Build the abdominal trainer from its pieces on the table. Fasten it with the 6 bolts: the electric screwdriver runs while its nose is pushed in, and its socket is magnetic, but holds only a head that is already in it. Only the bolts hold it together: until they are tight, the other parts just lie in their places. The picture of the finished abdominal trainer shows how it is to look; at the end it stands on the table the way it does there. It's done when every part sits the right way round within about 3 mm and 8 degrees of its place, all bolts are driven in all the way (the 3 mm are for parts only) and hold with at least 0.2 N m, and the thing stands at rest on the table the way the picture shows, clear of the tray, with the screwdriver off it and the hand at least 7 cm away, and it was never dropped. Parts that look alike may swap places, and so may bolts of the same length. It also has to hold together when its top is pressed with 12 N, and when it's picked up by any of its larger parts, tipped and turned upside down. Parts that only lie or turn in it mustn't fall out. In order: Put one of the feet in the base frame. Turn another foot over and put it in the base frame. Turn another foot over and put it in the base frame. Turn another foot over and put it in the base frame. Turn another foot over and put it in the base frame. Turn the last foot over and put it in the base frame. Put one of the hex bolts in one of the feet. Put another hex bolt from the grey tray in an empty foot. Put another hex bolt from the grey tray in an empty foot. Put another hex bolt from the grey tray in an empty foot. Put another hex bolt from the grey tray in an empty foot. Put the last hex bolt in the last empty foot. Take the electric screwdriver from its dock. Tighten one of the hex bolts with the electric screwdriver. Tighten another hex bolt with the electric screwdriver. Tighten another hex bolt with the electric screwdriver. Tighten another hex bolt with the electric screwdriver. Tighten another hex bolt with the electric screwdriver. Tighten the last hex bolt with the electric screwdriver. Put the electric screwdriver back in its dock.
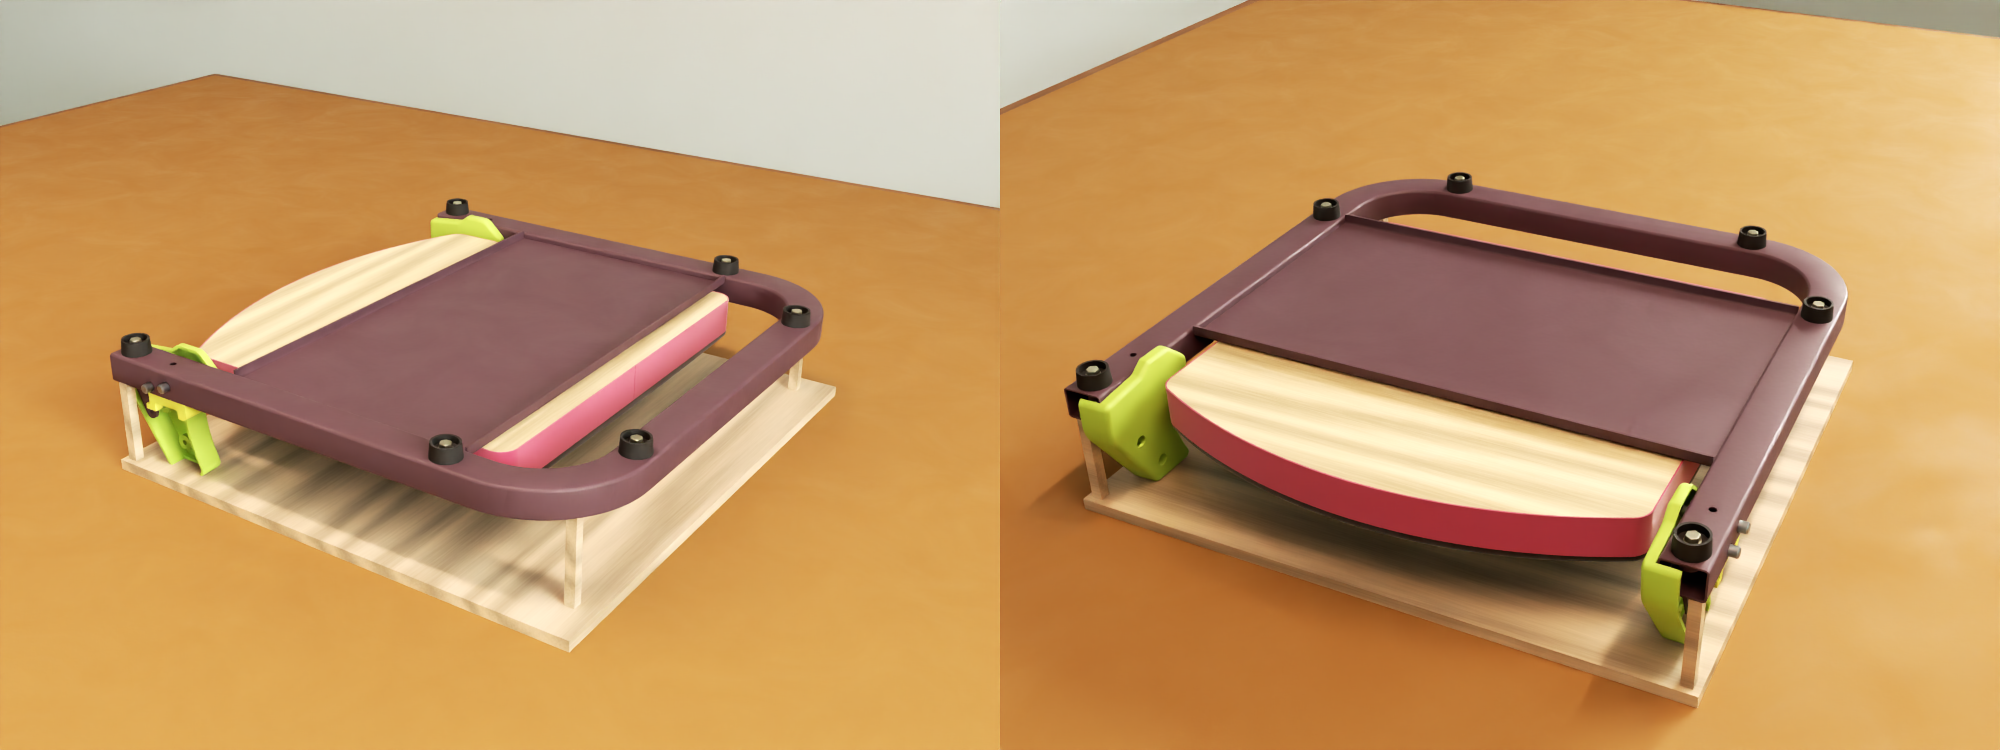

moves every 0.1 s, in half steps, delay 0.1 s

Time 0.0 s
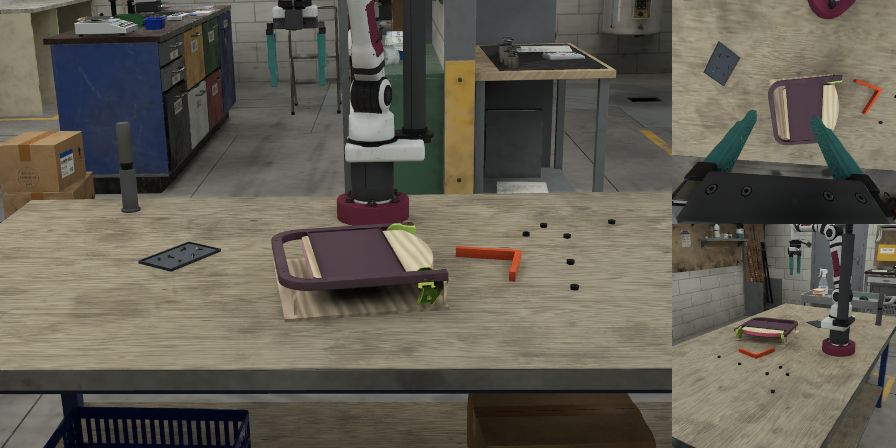C517 R478573693499600499600501495080

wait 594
R508502502
R523510508503498501500
R541520515505496501500
R557532522507494500500
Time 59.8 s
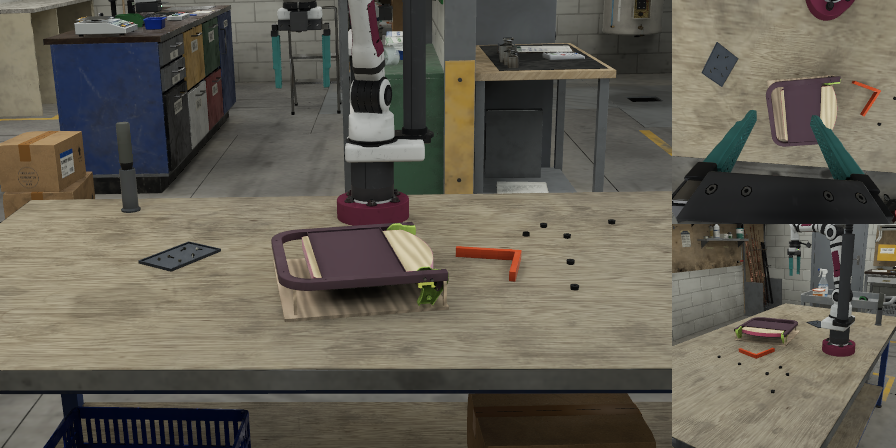C517 R481574694498600500600502496080

R570542524510492501500
R576552523510492501500
R582556522512492500500
R587558526512492500500
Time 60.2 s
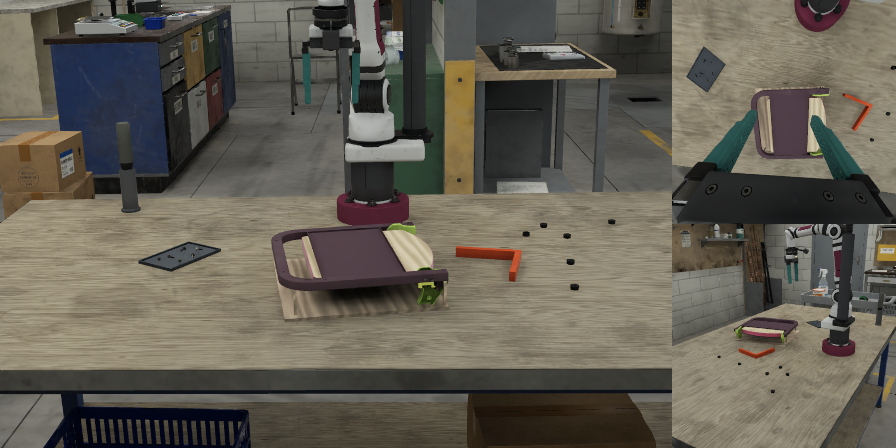C517 R496584699496600506600504501080

R588558528512492500500
R588556532511492498500
R586556533511492498460
R582558533511492498460
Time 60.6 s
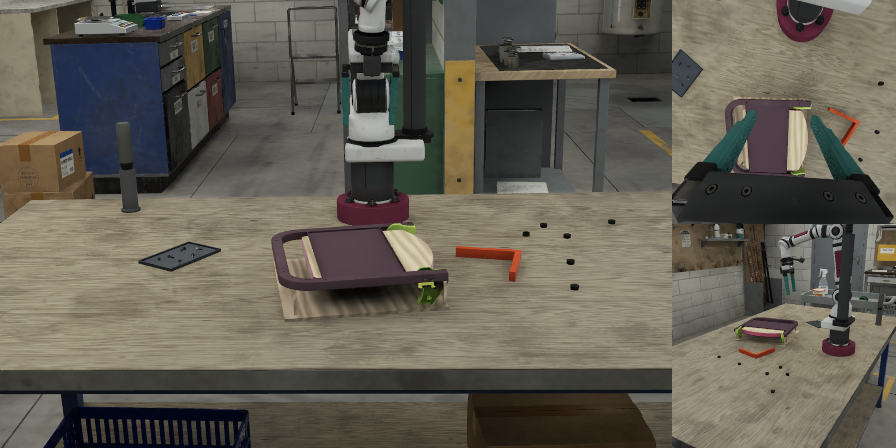C517 R514596705494599514600505508080

R581560532511492498460
R583560531511492498464
R586560529512492500500
R585560527511492498500
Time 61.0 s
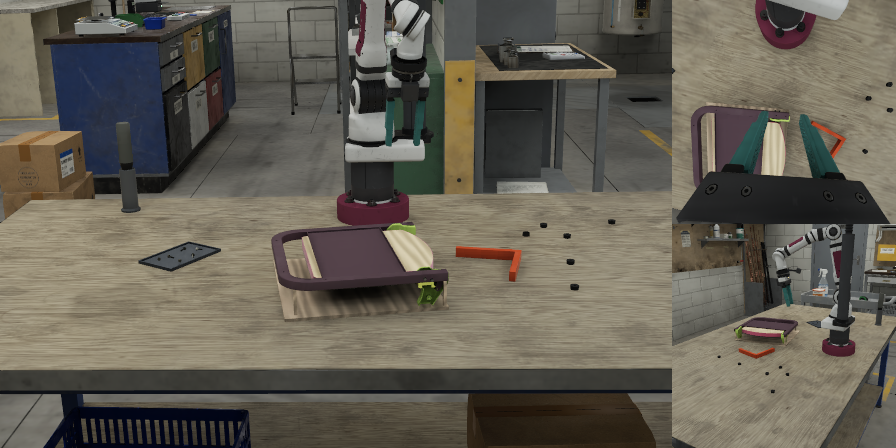C517 R531608712492597521599505514039

R584560525511492498500
R587560526511492498500
R587560526511492498500
R582562526511492498500
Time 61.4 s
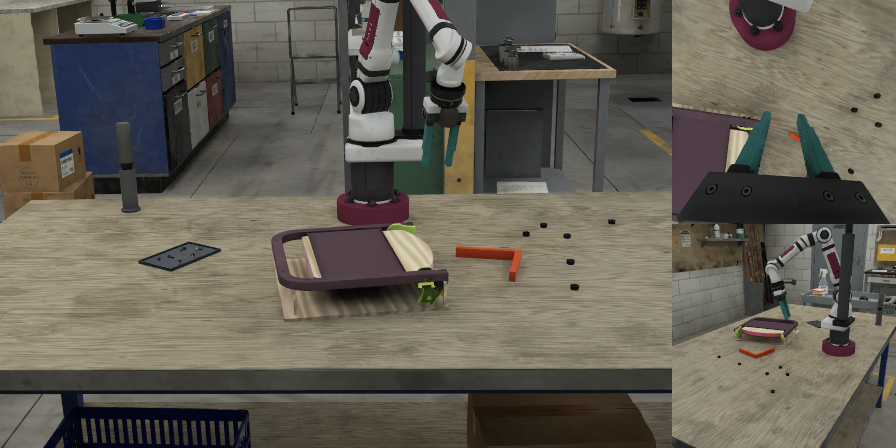C517 R548621717488595529598506521039

R581564527511494498500
R581562524508494498500
R585560522508492498500
R586560524511492498500
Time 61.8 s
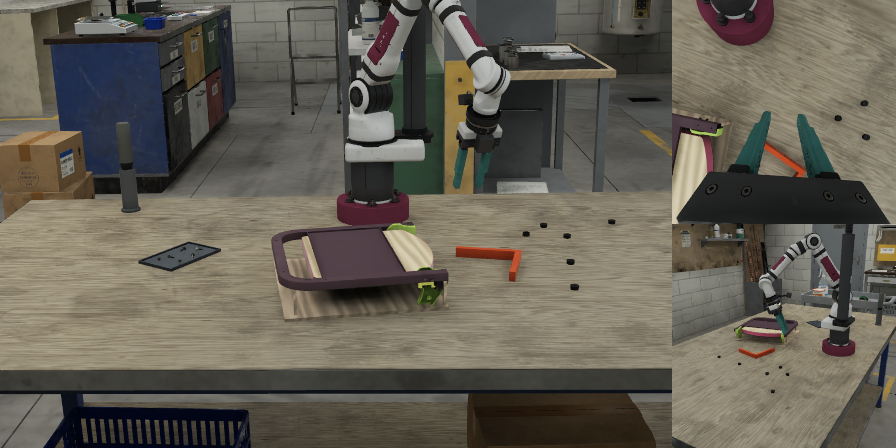C517 R565633723485593535596505527039

R587562526511494498500
R584560525511494498500
R578556522508494498500
R569552520508494498500
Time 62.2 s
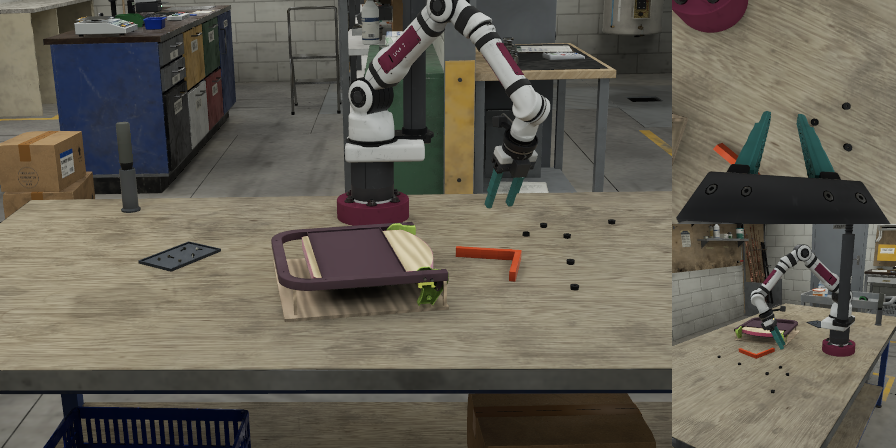C517 R582646728482589541594504532039

R558548517508494498500
R548542516505496497500
R538534513503498498500
R526530505
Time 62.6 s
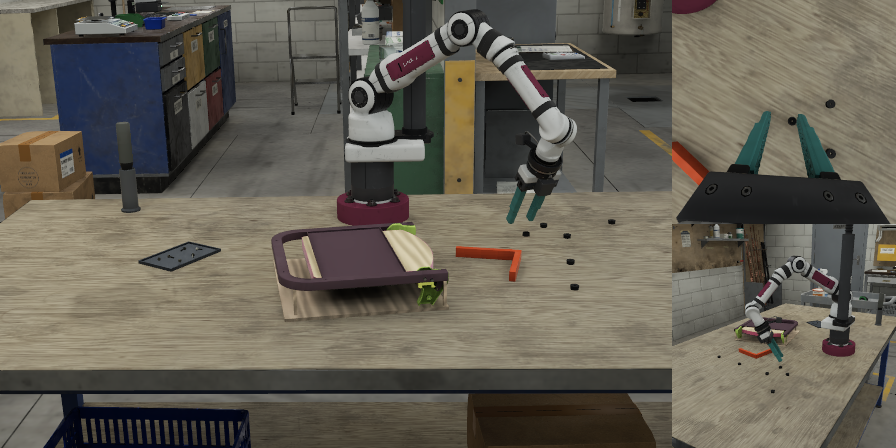C517 R594655732480587544593503536039

R514524501501500497500
R507514500501500497500
hold
hold
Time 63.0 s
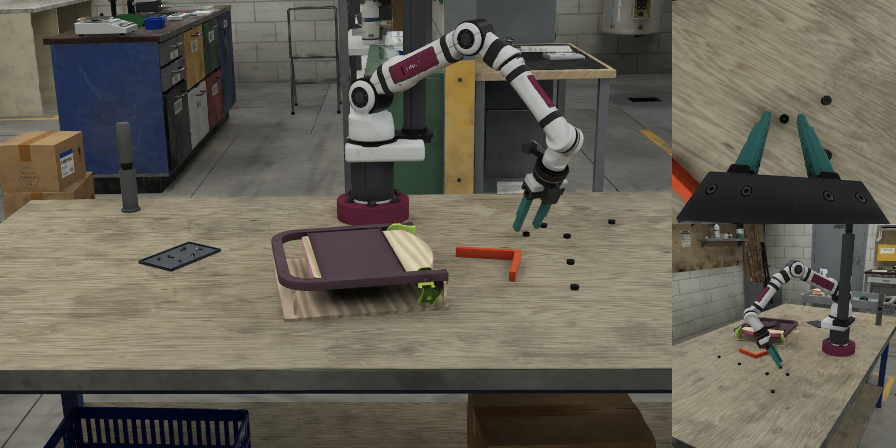C517 R596659733480587545593502537039

hold
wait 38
R499504503
R500512507
R498514508
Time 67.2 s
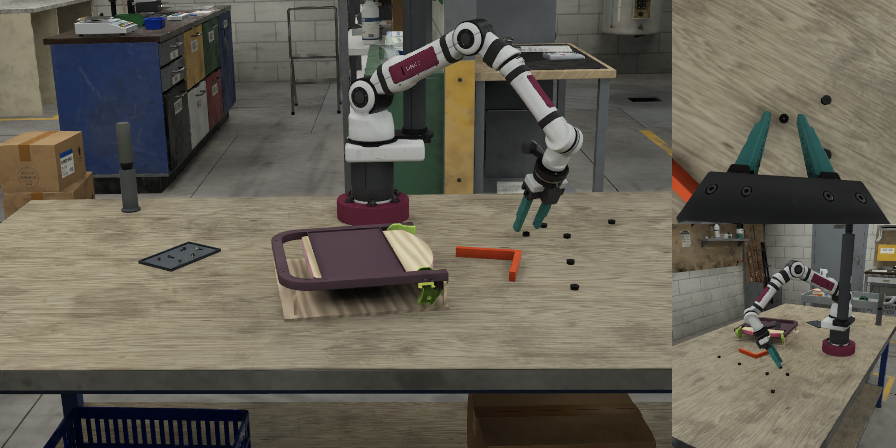C517 R596659733480587545593502537039

R499514505
hold
hold
R500500500500500500474
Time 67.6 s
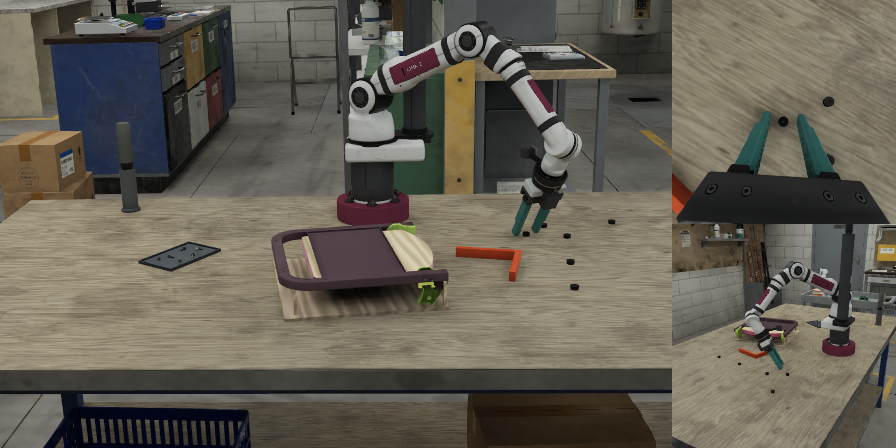C517 R596662734480587545593502537039

hold
hold
hold
hold
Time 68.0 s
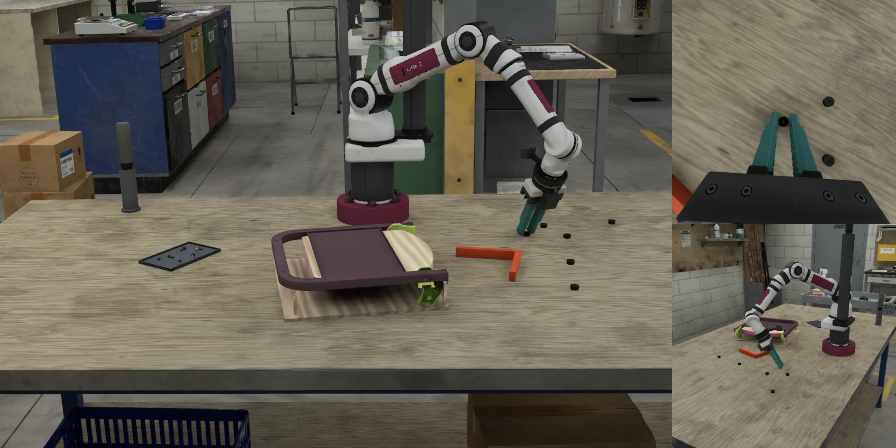C517 R596662734480587545593502537015

hold
R500500500500500500497
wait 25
R500496500
R500490500
R492482498
R479474491500502500500
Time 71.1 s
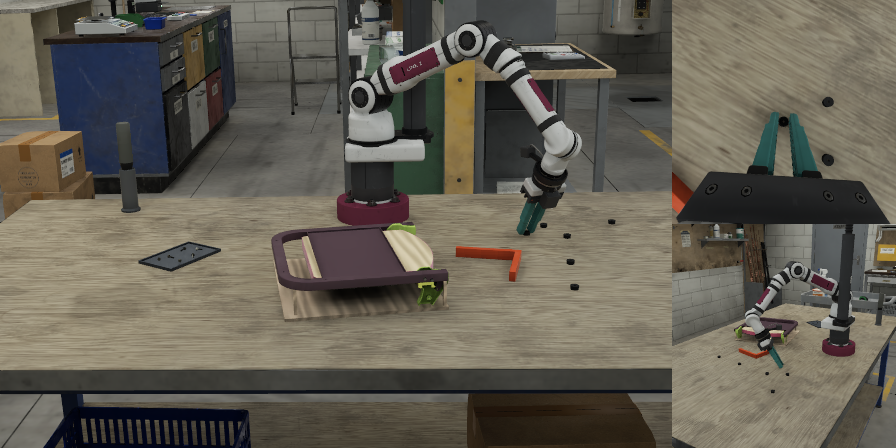C517 R596661734480587545593502537015

R462472483500506500500
R443472470500508500500
R427474462501510502500
R417474456501512502500
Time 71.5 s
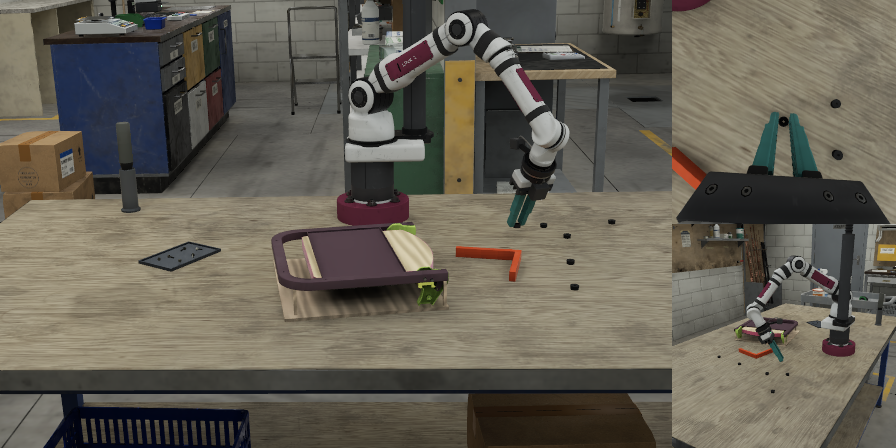C517 R589656731483587546594501533015

R410474453501512502500
R405474451501512502500
R402474451499512503500
R401476453499512503500
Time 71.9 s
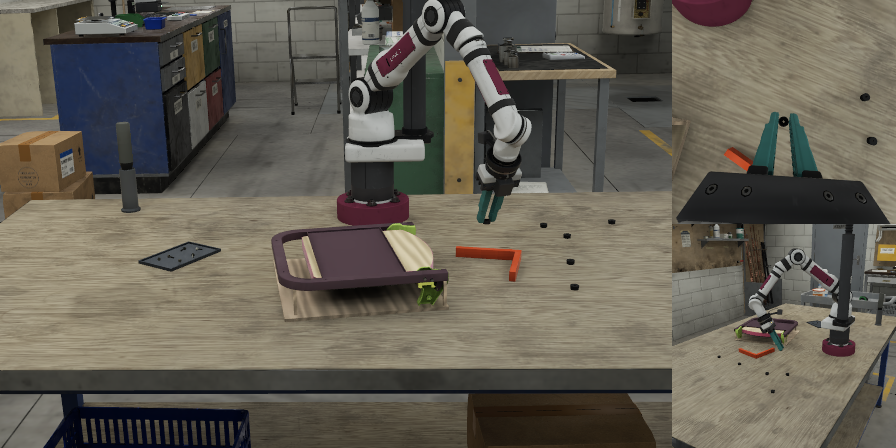C517 R570650721488587548597500524015

R402478455499510503500
R405476456499510503500
R410478457500512504500
R420484461502510503500
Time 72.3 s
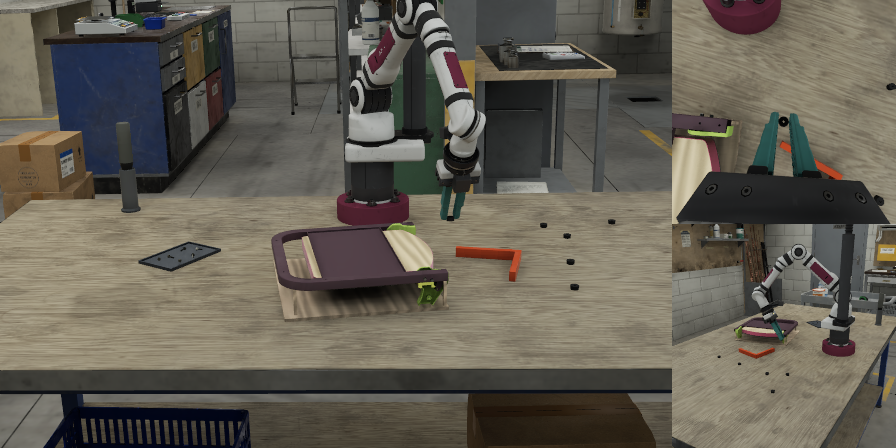C517 R550645712492587548599500516015

R432490466501508502500
R442492471499506503500
R454496476499506503500
R467504480499504503500
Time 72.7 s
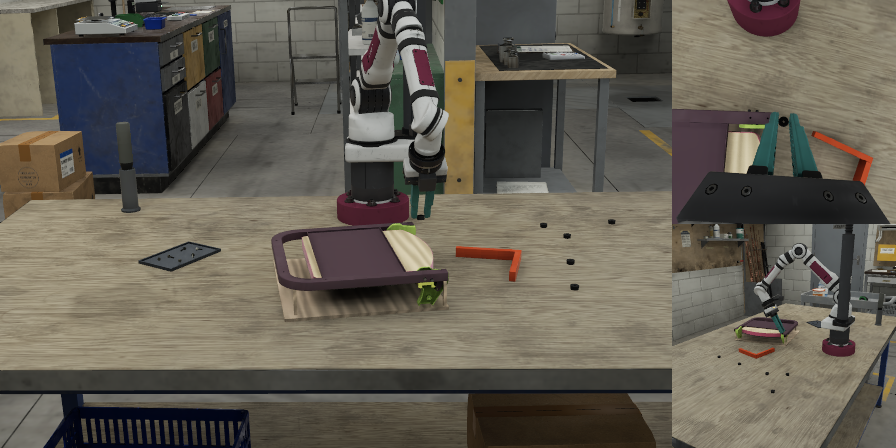C517 R536642705495587549600501508015

R480508486
hold
hold
R500500500
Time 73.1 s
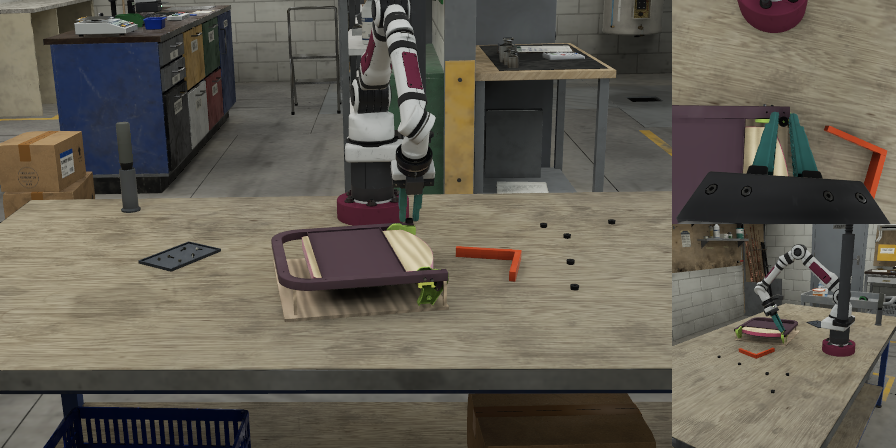C517 R531643702495587549600502506015

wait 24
R499500503
R499500505
R500500507
R501500509
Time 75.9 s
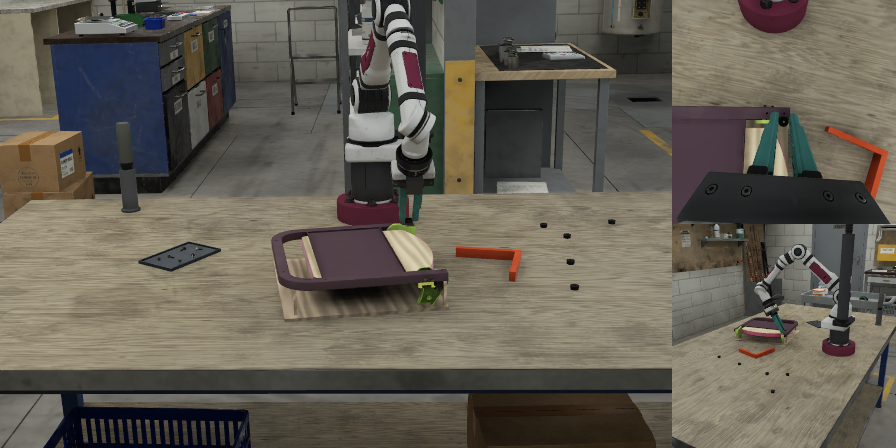C517 R531643703495587549600502507015

R499500510
R499500510
R501500509
R501500509
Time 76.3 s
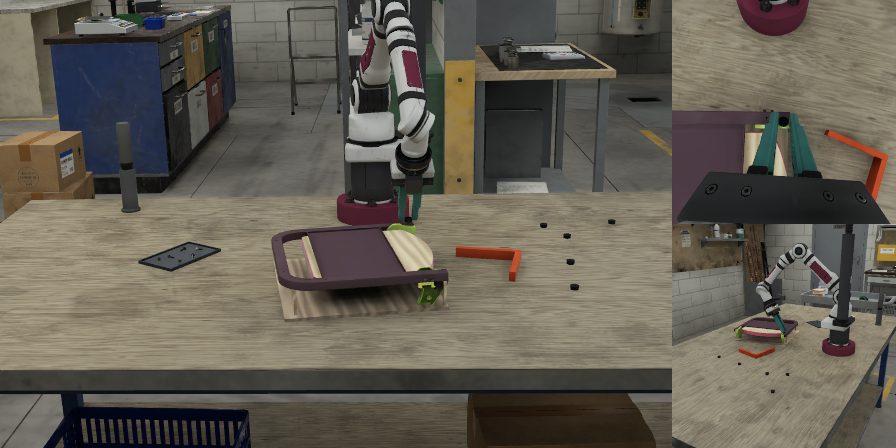C517 R531643705495587549600502507015

R501500506
R502504503
hold
R500504500
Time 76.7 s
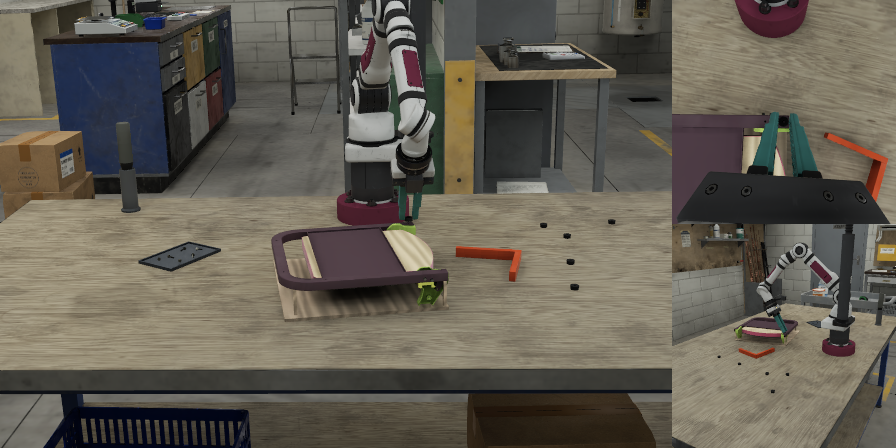C517 R531643706495587549600502507015

R500504500
R500504500
R500504500
R500506500
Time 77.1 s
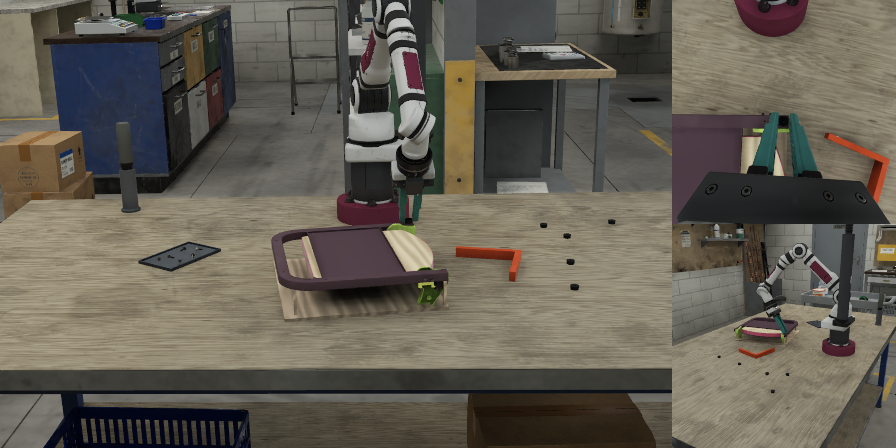C517 R531644706495587549600502507015

R500506500
R500500500
hold
hold
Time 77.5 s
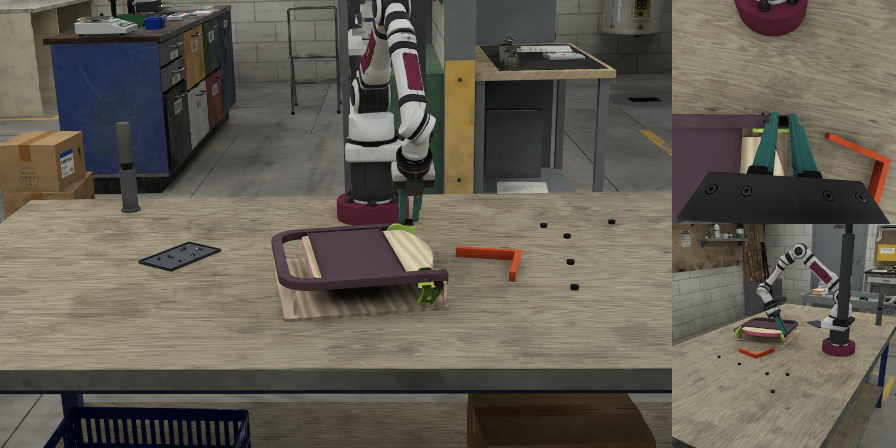C517 R531645706495587549600502507015

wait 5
R497500499
hold
hold
hold
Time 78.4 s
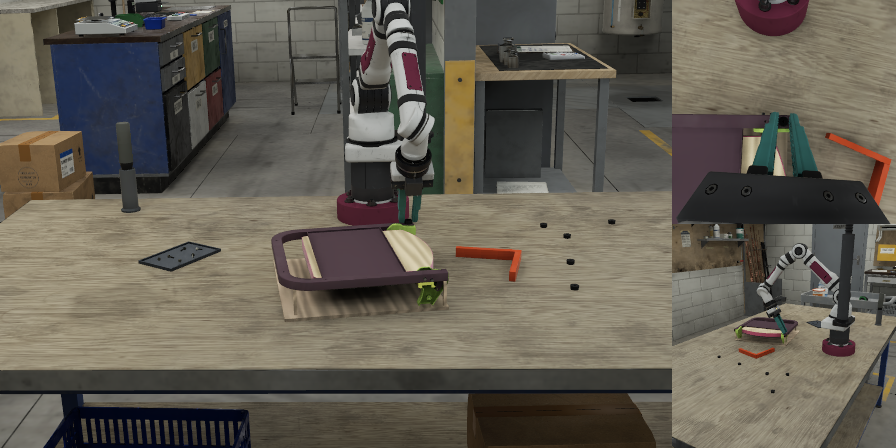C517 R531645706495587549600502507015

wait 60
R500500500500500500515
R500500500500500500508
hold
hold
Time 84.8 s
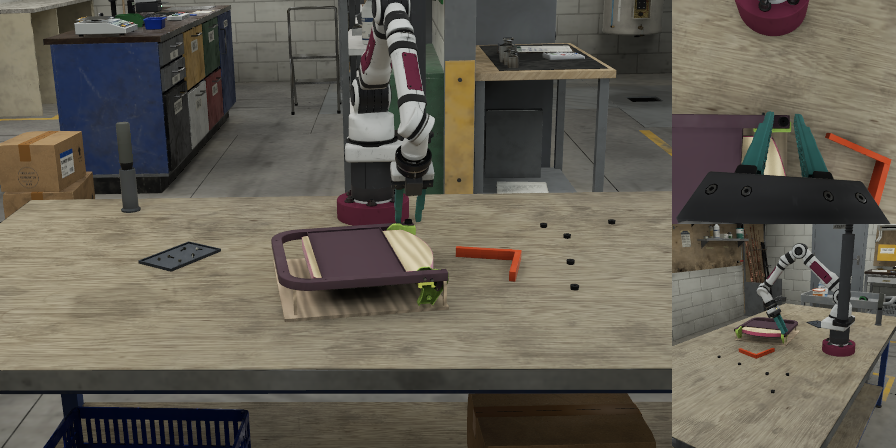C517 R531645706495587549600502507030

hold
hold
hold
hold
R500496500
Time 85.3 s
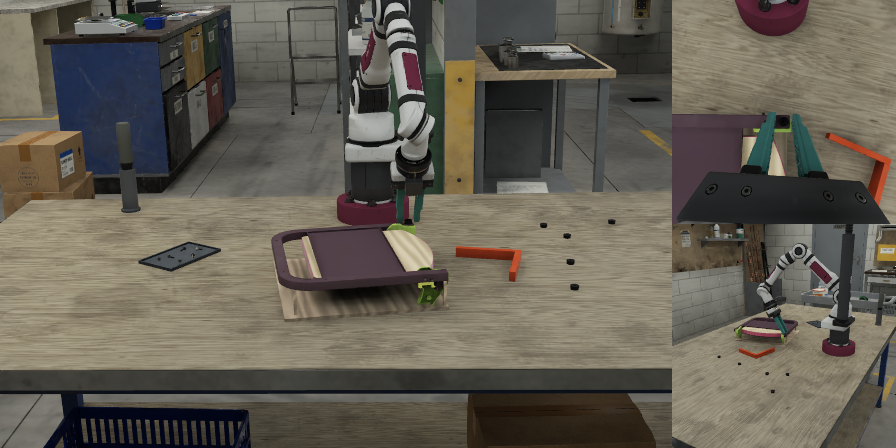C517 R531645706495587549600502507023

R500484500
R504478500499498498500
R517484497495494496500
R533494493492488493500
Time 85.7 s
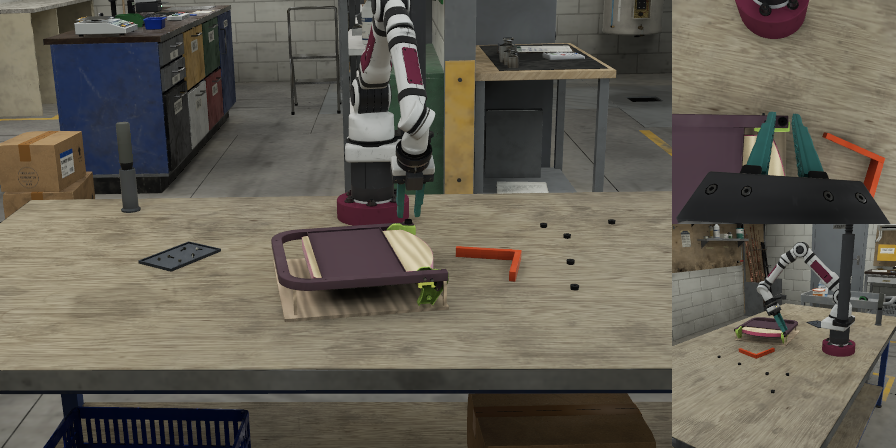C517 R531642706495587548600501508023

R549504488488480491500
R560510484484476488500
R570510480482472485500
R576510479481470483500
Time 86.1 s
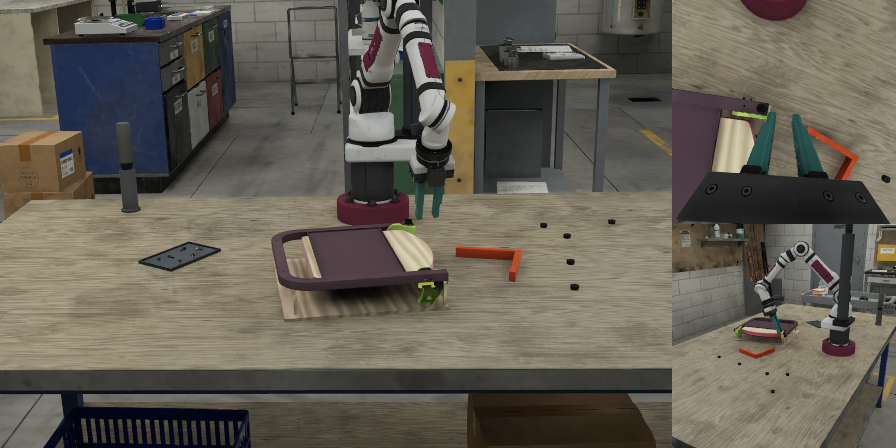C517 R542643703495592539597496522023

R576514479478470483500
R576516479478470483507
R577514481481470483500
R578516483481470483500
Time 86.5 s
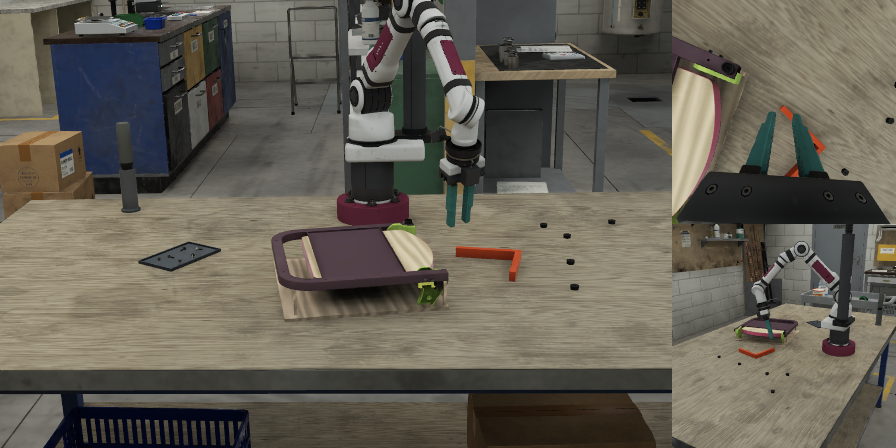C517 R558645698498597525589491545030

R579518484478470483500
R580520483478470483500
R579518482478470483500
R579516482480470482500
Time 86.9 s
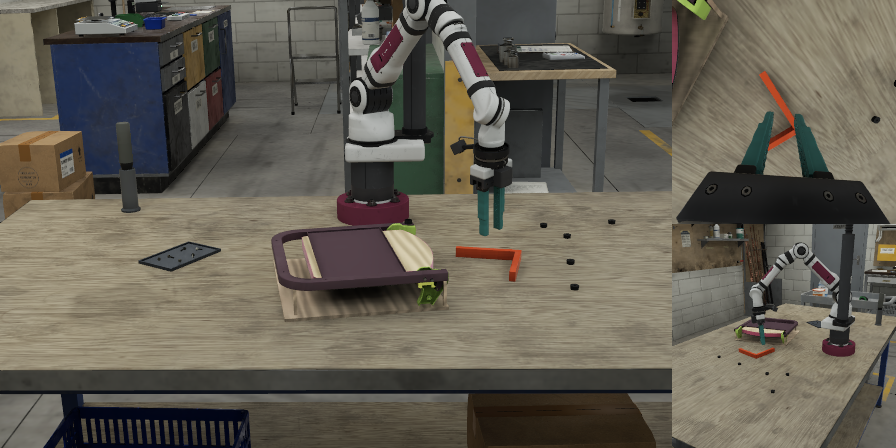C517 R575649694504599511576490564030

R579518482480470482500
R579520482478470483500
R577518481478470483500
R575516482481470483500
